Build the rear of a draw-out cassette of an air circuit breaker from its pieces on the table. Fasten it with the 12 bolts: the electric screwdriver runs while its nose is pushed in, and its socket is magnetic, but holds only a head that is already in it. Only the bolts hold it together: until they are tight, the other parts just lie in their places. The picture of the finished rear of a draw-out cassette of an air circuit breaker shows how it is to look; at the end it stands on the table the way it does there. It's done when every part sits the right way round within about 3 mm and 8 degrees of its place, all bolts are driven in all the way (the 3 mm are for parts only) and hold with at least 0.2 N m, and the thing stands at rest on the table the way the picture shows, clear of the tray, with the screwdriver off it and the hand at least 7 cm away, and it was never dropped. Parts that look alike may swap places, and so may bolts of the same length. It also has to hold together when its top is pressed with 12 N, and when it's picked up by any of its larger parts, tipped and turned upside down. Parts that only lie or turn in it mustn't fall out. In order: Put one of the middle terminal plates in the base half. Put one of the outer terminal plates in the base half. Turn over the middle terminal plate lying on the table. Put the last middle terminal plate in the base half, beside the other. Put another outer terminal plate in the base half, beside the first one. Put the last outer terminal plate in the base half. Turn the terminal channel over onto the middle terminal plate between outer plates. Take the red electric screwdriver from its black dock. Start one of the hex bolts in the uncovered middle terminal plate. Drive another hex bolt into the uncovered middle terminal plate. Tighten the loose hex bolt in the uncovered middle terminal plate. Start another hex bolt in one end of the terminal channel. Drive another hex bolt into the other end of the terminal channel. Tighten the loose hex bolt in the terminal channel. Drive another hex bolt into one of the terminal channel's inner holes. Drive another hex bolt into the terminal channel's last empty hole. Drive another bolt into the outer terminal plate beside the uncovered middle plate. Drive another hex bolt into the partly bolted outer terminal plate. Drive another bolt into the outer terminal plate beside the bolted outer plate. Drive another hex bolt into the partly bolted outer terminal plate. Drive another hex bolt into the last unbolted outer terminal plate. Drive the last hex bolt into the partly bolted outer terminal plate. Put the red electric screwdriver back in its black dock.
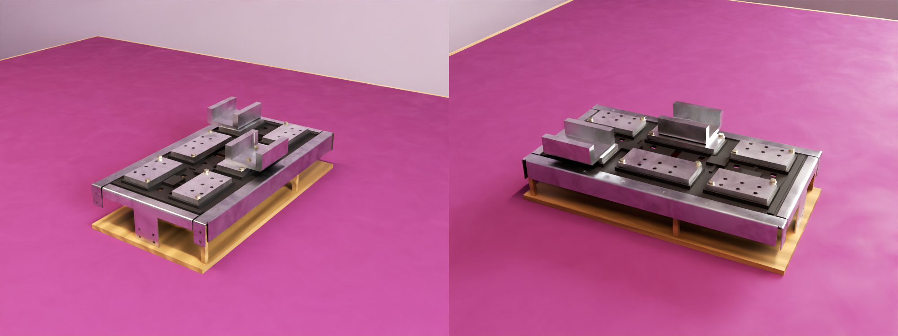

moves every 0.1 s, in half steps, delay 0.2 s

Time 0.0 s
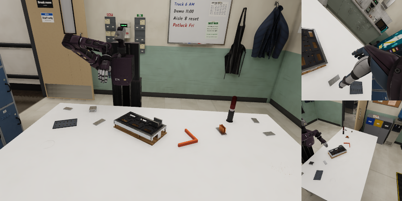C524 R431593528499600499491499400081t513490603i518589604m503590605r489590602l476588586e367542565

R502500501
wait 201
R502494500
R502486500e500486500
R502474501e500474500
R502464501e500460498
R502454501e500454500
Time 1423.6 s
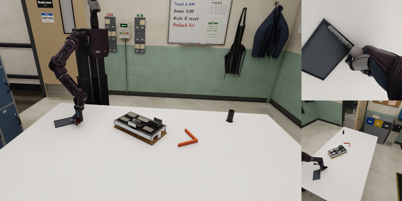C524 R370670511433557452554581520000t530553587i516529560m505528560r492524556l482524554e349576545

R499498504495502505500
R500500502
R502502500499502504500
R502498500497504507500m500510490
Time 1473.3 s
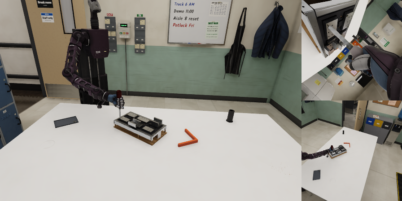C524 R459629502557511419580516558000t530553587i516529560m505528560r493524556l482524554e362595556

hold
R499500502
hold
R500500502
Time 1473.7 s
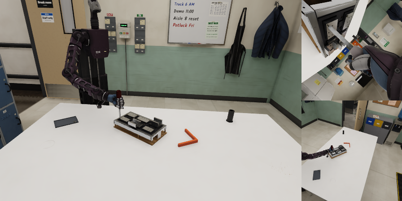C524 R458629502557510419580516558000t530553587i516529560m505528560r493524556l482524554e362595556

hold
hold
hold
R501498504
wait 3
Rl499510484
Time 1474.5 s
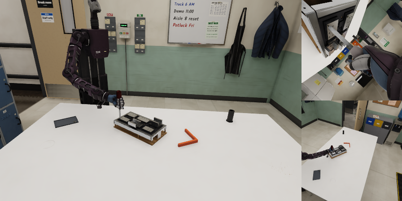C524 R458629502557511419580516558000t530553587i516529560m505528560r493524556l482524554e362595557

hold
R499498502
R499502502
R499504502
R500506502
hold
R501506504
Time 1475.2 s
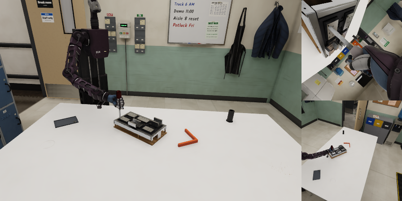C524 R458629502557511419580516558000t530553587i516529560m505528560r493524556l482524554e363595557

hold
R499506506
hold
R499506504
R499506502
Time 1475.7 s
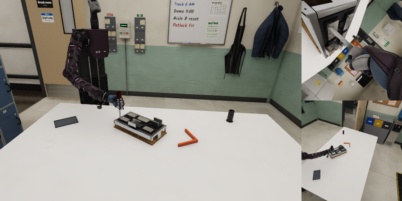C524 R458630502557511419580516558000t530553587i516529560m505528560r493524556l482524554e363595557

hold
hold
hold
hold
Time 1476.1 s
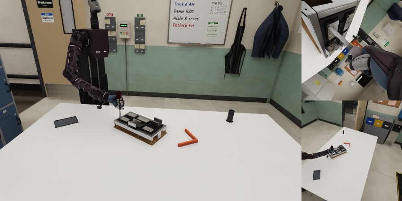C524 R458630502557511419580516558000t530553587i516529560m505528560r493524556l482524554e363596557

Ri500509485
hold
Rr499512490
hold
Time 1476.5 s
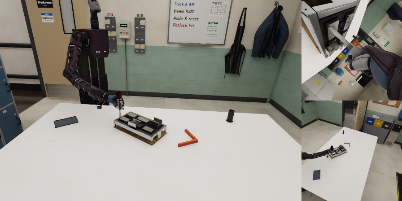C524 R458630502557511419580516558000t530553587i516529560m505528560r493524556l482524554e363596557

R500506502i501509485
hold
R502506501r499511489
hold
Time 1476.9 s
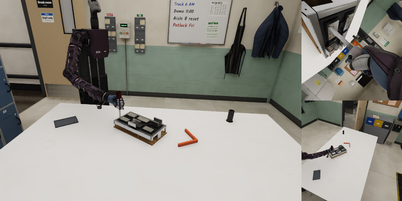C524 R458630501557511419580516558000t530553587i516529560m505528560r493525557l482524554e363596557

Rl500511484
hold
hold
R500506502
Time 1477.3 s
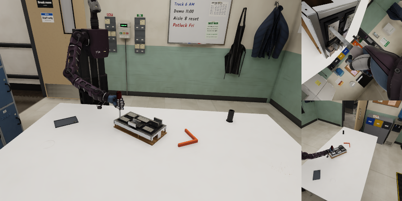C524 R459630501557511419580516558000t530553587i516529560m505528560r493524556l482524554e364595557

hold
hold
hold
hold
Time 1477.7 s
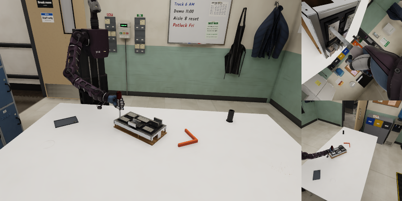C524 R459630501557512419579516559000t530553587i516529560m505528560r493524556l482524554e364595557

hold
hold
hold
hold
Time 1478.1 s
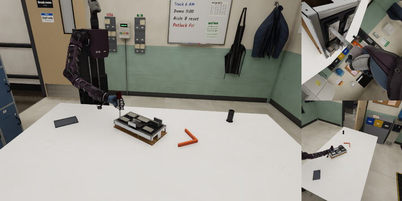C524 R459631501557512419579516559000t530553587i516529560m505528560r493524556l482524554e364595557

hold
R500506502
hold
hold
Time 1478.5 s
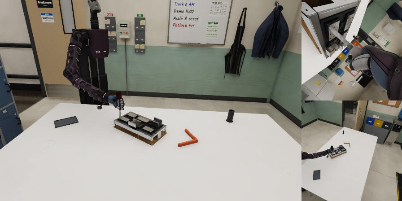C524 R459631501557512419579516559000t530553587i516529560m505528560r493524556l482524554e364595557

hold
Ri502509485
Rl499511485
R500506502r498511489
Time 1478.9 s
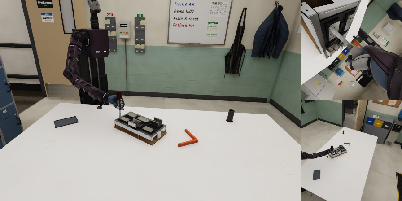C524 R459631501557512419579516559000t530553587i516529560m505528560r493524556l482524554e364596557

Ri501509485
hold
Rl499510484
hold
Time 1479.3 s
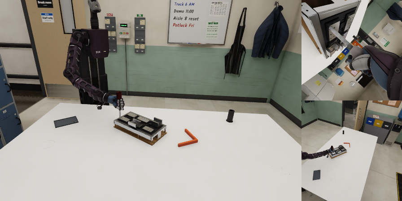C524 R459631501557511419579516559000t530553587i517529560m505528560r492524556l482525555e364596557

R500506502r499511489
hold
hold
hold
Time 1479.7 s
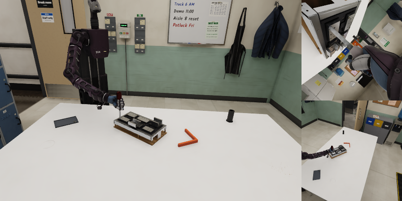C524 R459631501557511419580516559000t530553587i516529560m505528560r492524556l482524554e364596557

R500506502
hold
Rl500510484
hold
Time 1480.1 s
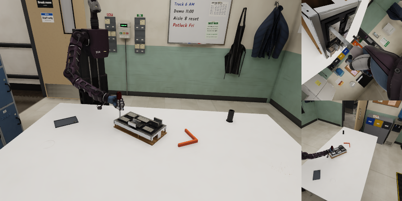C524 R459631501557511419580516559000t530553587i516529560m505528560r492524556l482524554e364596557

R500506502
R500506502
hold
hold
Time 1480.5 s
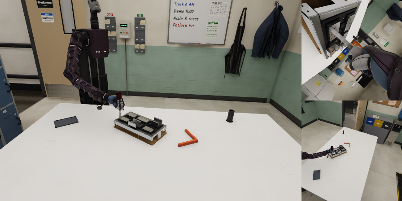C524 R459631501558511419579516559000t530553587i516529560m505528560r492524556l482525554e364596557

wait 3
Re506516515
R500504502
R501502504l499510483
R501498504
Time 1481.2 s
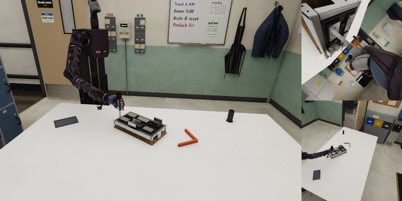C524 R459631501557511419579516559000t530553587i516529560m505528560r492524556l482525554e364596558

R500496502r499511489
R500492502
R500490502
R501484504
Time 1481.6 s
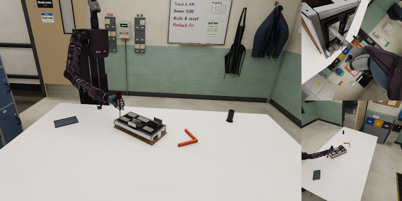C524 R459631501557511419579516559000t530553587i516529560m505528560r493524556l482524554e364597558

R501478504l500510483
R499478504
R499484502
R500490502
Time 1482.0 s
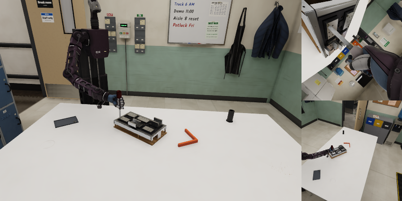C524 R459628502557511419580516558000t530553587i517529560m505528560r493524556l482524554e362596557

R500494502
hold
hold
hold
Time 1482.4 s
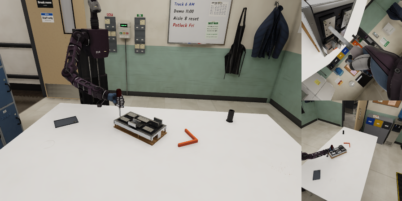C524 R458626501557511419580516558000t530553587i517529560m505528560r493524556l482524554e361595556

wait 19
Ri500509484
hold
hold
hold
hold
Ri501509485
Rl500511484
hold
hold
hold
hold
hold
hold
hold
Rm499510490
Rl499510484
hold
hold
hold
hold
hold
hold
Rm500511490
hold
hold
hold
hold
hold
hold
Ri502509485
hold
hold
Ri501509485
hold
hold
hold
hold
hold
hold
hold
hold
hold
hold
hold
Rr498511489
hold
hold
hold
hold
hold
hold
Rl500511484
hold
hold
hold
hold
Rr499511489
hold
hold
hold
hold
Rl499510484
hold
hold
hold
hold
hold
R501494504i500509485
R499484502
R494476501
R488476503500502502500
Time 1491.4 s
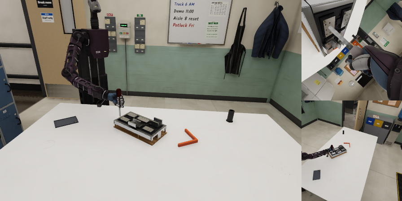C524 R459626501557511419580516558000t530553587i516529560m505527560r493524556l482524554e361595556

R480484503503506505500
R467496502506510509500m500511491
R455508500509512512500i501509485
R441518504512516518500
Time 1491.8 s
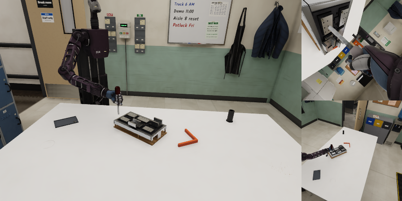C524 R455623501555513417581518556000t530553587i516529560m505527560r493524556l482524554e357591553

R429524503513520522500
R418528501516522523500e451458483
R414530500516524523500e456462488
R414532502516526525500
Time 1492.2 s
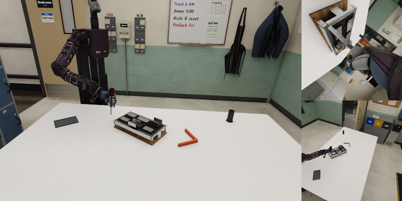C524 R443627501542525413585524548000t530553587i516529560m505528560r493524556l482524554e349583548

R416530501516526525500
R414534502516526525500
R414536500516524525500m500510490
R415538498516524525500
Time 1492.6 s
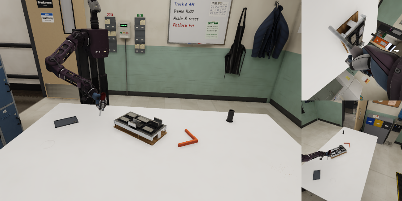C524 R424635500521540411587533536000t530553587i516529560m505528560r493524556l482524554e341576546

R417534497516526525500r499511489
R417530497516526525500
R417528497516526525500
R412528494516526523500
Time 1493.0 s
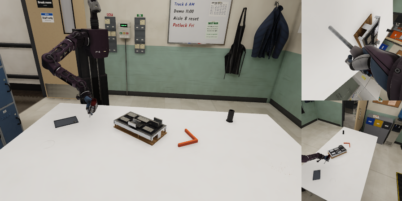C524 R406643499497551414586545525000t530553587i516529560m505527560r493524556l482524554e336571546

R417530495515524521500
R427530497515520519500l500511484
R444526499512516516500
R461522499507512513500
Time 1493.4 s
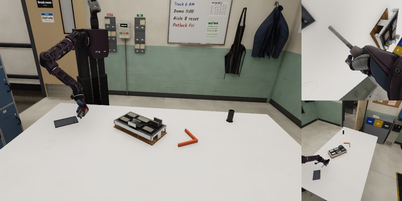C524 R388650498475558422581556516000t530553587i516529560m505527560r493524556l482524554e333569546

R474520502504508509500m499511490
R487522505503504503500i502509485
R495518505
hold
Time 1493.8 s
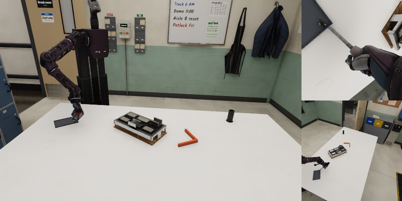C524 R380655497464559427577562513000t530553587i516529560m505528560r493524556l482524554e334569546

R503500503
hold
hold
hold
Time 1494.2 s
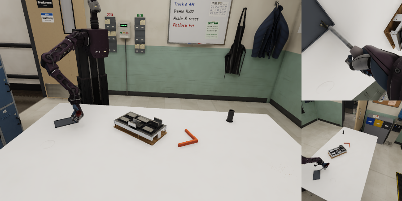C524 R380658497464559428577562513000t530553587i517529560m504528560r493524556l482524554e335571546

Ri501509485
Rl499510484
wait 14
Rm500511490
hold
hold
hold
hold
hold
R499496502497506503500
R494496501492514510500
R492496502487522515500
R492494502486524518500i500510486e526512496
R492492502486522518500
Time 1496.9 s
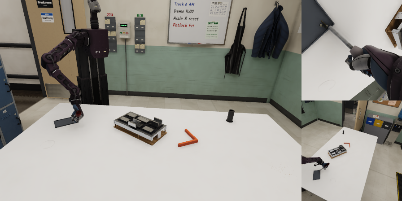C524 R379657497460556428576565508000t530553587i517529560m505528560r493524556l482524554e335572546

R492492502488522519500
R493496504491518514500l500511484
R497500507496510507500
R497502507i501509485r498511489
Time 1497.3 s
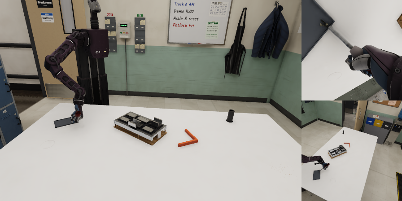C524 R376656497442543431567574490000t530553587i516529560m505528560r493524556l482524554e341574546

R497500507
R497498507
R496498507
R496498509
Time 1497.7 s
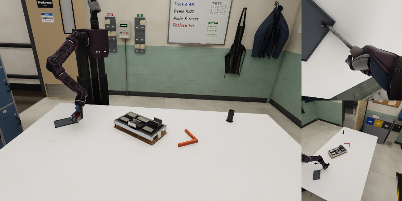C524 R376657498437540433564576485000t530553587i516529560m505528560r492524556l482524554e343576546

R496498509
R498498511
R496498509
R496498509r499511489
